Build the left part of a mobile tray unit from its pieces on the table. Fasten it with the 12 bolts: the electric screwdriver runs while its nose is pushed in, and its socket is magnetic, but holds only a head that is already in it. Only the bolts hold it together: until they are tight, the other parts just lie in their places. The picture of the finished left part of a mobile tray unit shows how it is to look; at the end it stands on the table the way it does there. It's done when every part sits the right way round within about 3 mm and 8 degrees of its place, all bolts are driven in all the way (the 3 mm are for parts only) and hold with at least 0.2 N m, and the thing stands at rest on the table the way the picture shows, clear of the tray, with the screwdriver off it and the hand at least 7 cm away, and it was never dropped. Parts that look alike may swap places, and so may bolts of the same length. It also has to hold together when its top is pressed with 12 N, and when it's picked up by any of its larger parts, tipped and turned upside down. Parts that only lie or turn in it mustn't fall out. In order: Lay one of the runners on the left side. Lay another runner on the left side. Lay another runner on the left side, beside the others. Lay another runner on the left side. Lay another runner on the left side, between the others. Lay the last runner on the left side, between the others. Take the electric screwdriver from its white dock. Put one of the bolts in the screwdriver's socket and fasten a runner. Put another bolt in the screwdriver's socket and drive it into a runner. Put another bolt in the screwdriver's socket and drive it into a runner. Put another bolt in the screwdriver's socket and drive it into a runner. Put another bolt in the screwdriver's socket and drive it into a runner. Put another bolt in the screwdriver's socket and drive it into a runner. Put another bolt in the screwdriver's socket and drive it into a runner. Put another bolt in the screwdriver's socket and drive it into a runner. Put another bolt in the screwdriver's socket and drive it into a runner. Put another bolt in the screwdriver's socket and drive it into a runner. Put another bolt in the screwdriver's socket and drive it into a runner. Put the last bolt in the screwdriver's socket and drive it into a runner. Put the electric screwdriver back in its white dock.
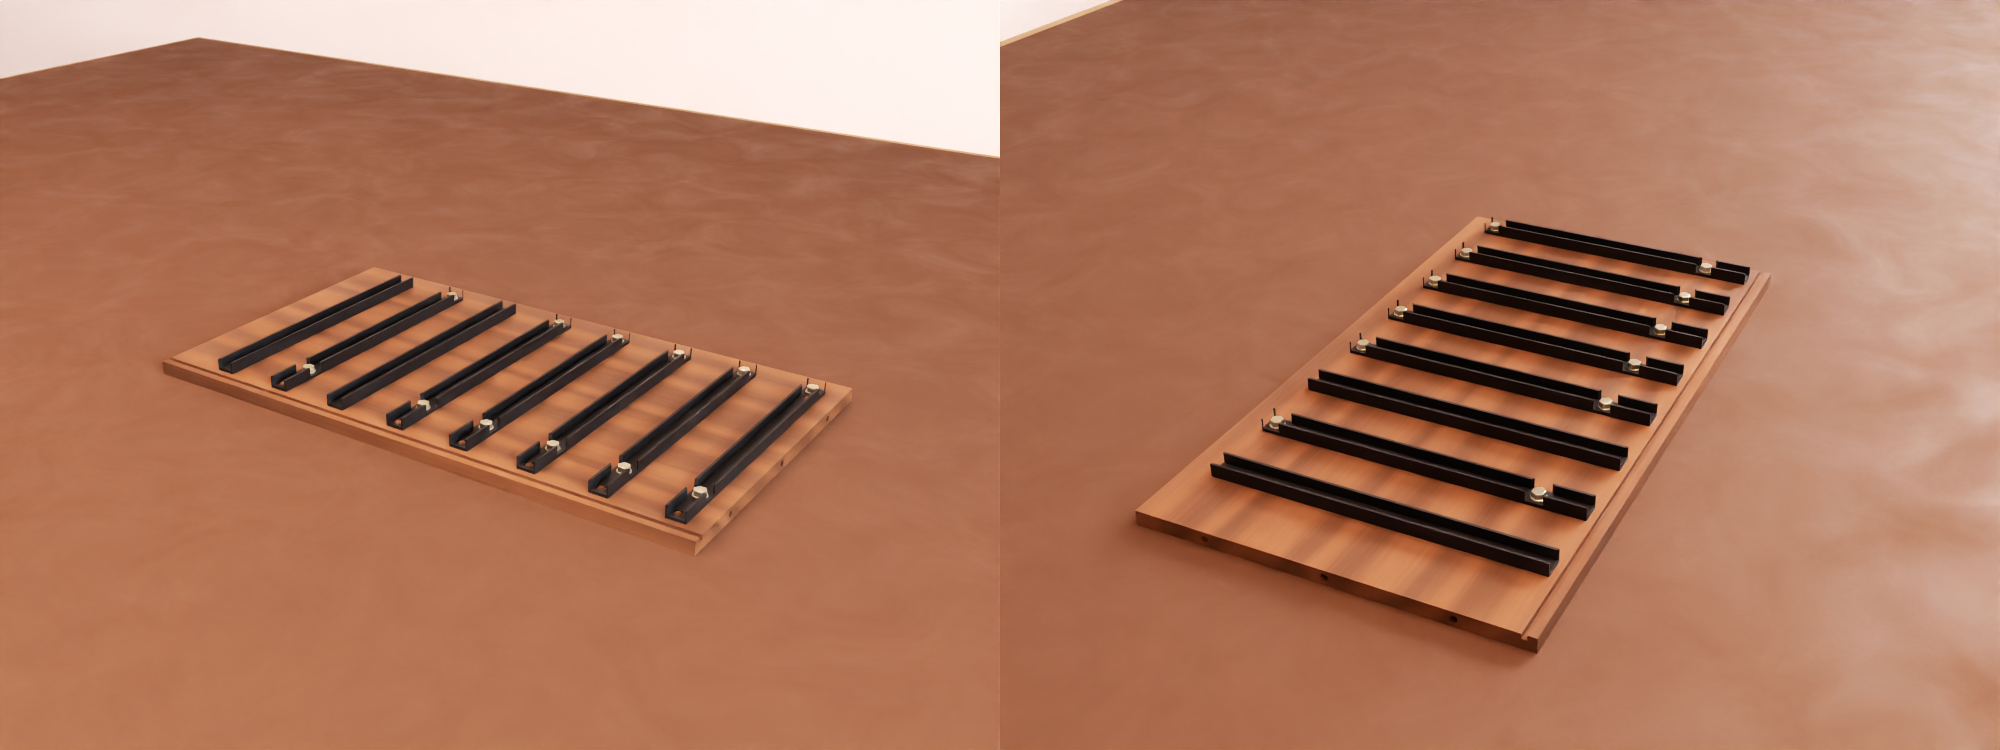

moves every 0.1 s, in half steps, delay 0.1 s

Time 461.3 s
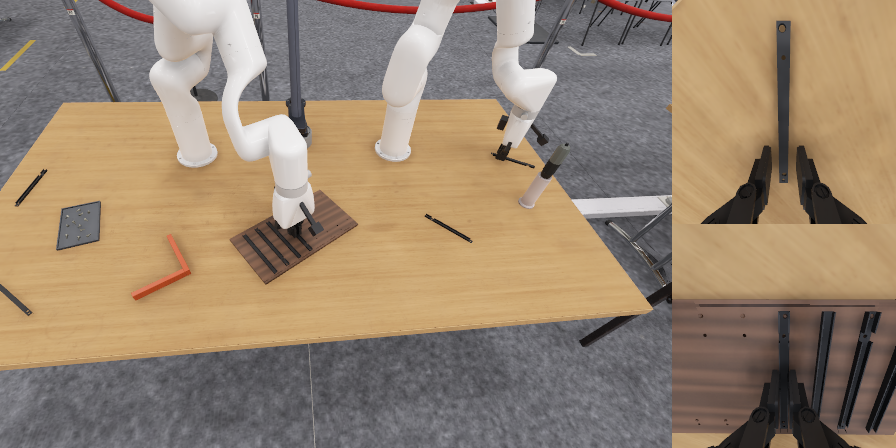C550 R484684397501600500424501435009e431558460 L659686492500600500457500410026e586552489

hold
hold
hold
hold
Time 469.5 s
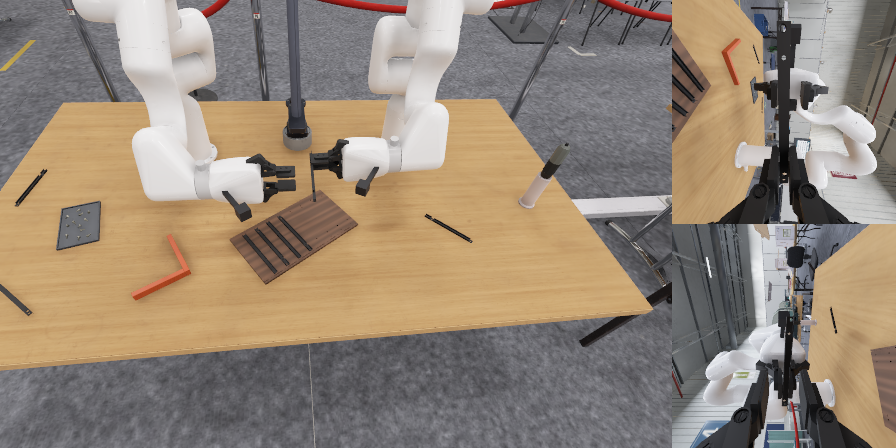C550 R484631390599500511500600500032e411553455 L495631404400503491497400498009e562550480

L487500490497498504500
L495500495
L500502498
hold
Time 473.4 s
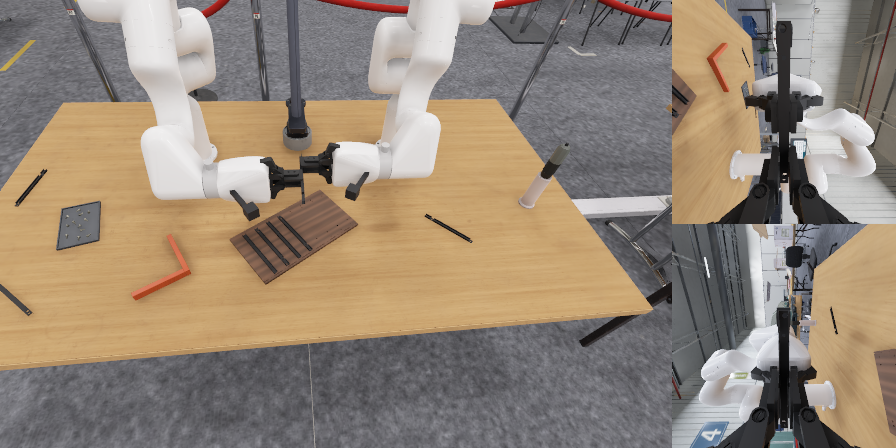C550 R488631391599501511499600500009e412553456 L492631402401500490500400500009e562550478

hold
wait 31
L500502500500500500523
hold
hold
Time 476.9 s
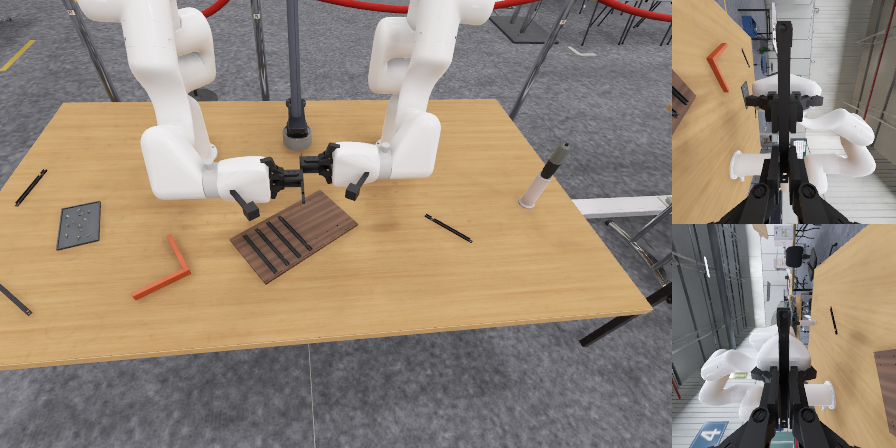C550 R488631391599501511499600500009e412553456 L492631402401499490501400500009e562550477

hold
hold
hold
hold
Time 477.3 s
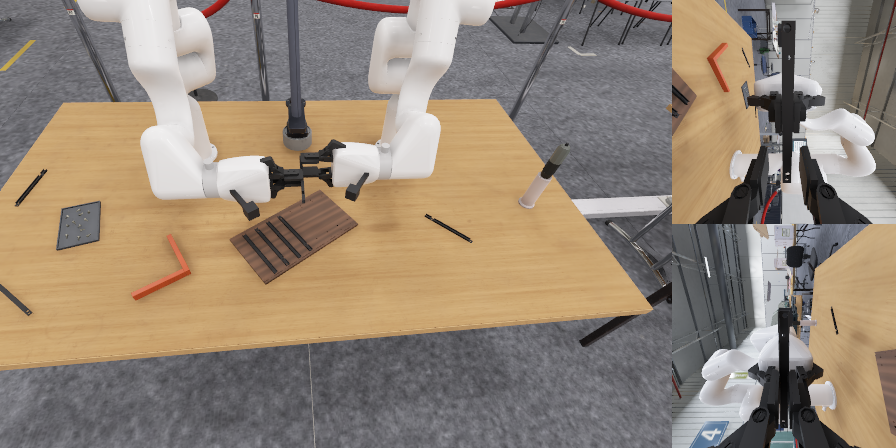C550 R488631391599501511499600500009e412553456 L492631402401500490500400500032e562550477

R498502500 L504500501
L510498503
R496502501 L522498501
R494502499 L533500502502500498500
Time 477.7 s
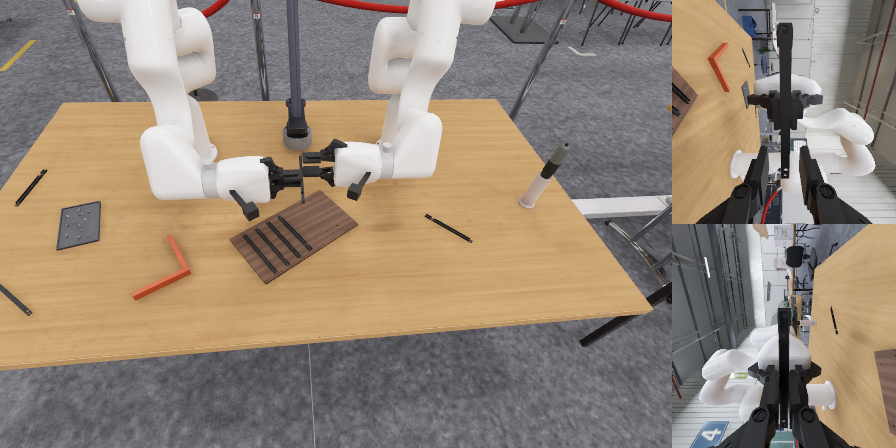C550 R487631391599501511499600500009e412553455 L495631402401500490500400500032e562550478

R492504499497500504500 L547504504503500496500
R494510501495500511500 L557506507505500491494
R497516504492500517500 L567510506510500485500
R499522508489498524500 L571514507514500480500
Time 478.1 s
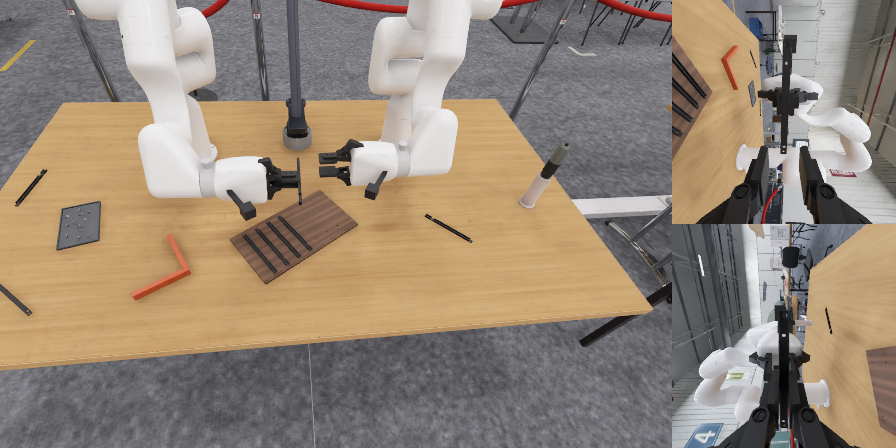C550 R486633391599508511492600497009e410552457 L506633404401507489494400496025e564549482

R503522508484498530500 L573516505517498474500
R505528509482496535500 L573518503520498469500
R505530509482496537500 L568518499520498467500
R505532511483496538500 L570524499520496467500
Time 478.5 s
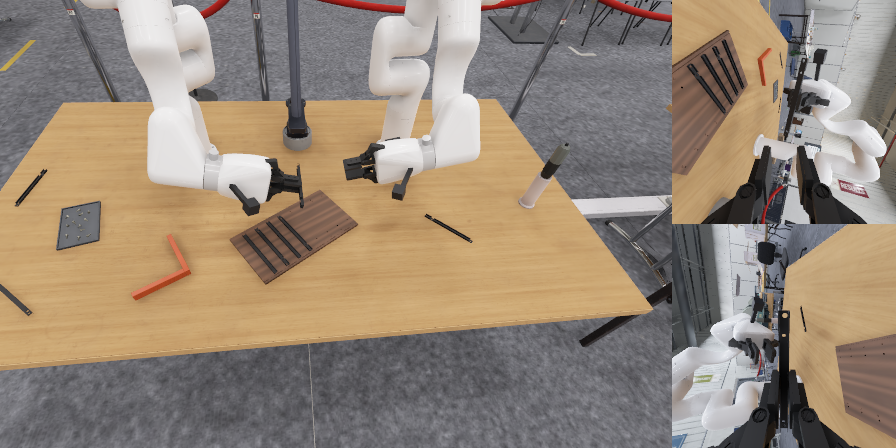C550 R486639393594531511471594485009e406550463 L522636404405528490474405482026e564549489

R507530511482496537500 L567526502520494467500
R505532509482494537500 L571528501520492465500
R505532509483492538500 L571528501518492465500
R507530507484492536500 L569530503518492465500
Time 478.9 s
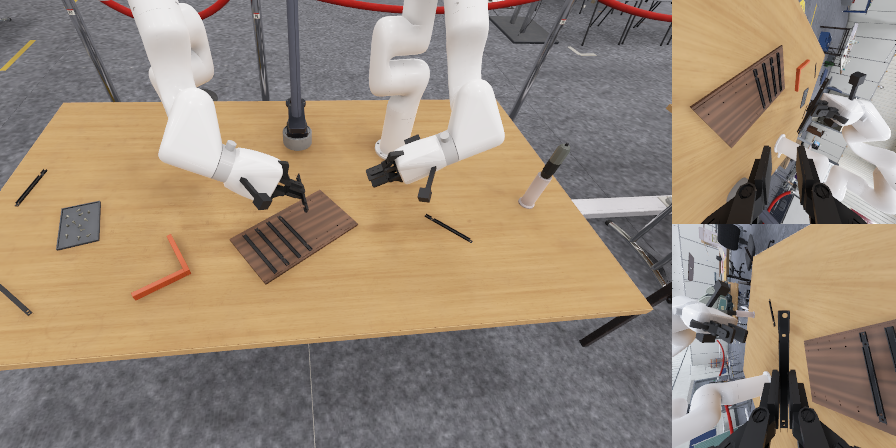C550 R488646395582556509448581472009e403549467 L537642405415551490454417467026e563548494

R507530509484492536500 L569530503518492465500
R505532509485490538500 L569532501518490465500
R505528507486490536500 L565534502516490466500
R505530507486490536500 L567534502516488466500
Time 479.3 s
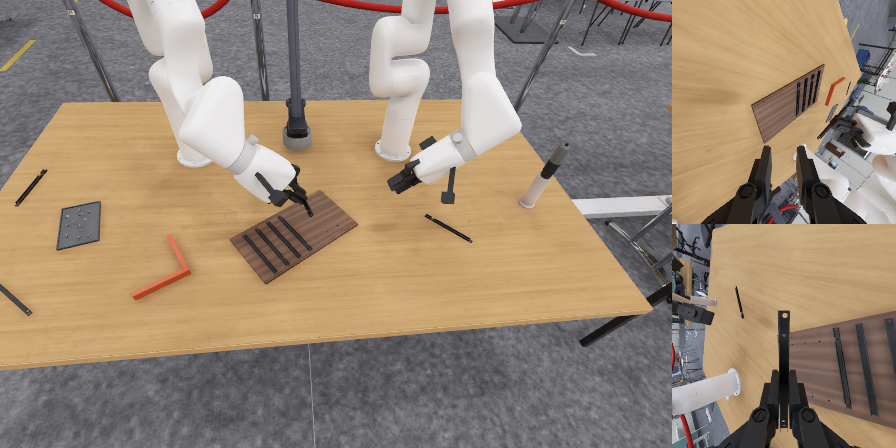C550 R489652397564577508432561460009e405549467 L551649405430571492439435454026e563548495

R503530508486488536500 L565536502516488466500
R503530510488488536500 L565538502514486466500
R501530508491488537500 L563540502514486464500
R503528510491486537500 L563542502514486464500
